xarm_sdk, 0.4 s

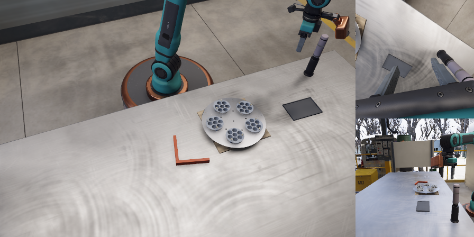R 319 593 237, 1 0 -100, -90 43 -1, 69. Base. Camera 1384 87 1046, -63 -1 -78, -2 100 0
arm.set_servo_cartesian([319.5, 593.3, 236.6, -179.5, 0.3, -115.2])
arm.set_gripper_position(531)
base.move(0.0, 0.0, 0.0)

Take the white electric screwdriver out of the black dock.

arm.set_servo_cartesian([271.6, 680.1, 273.6, -179.9, 0.7, -122.9])
arm.set_gripper_position(507)
base.move(0.1, -0.1, 0.0)
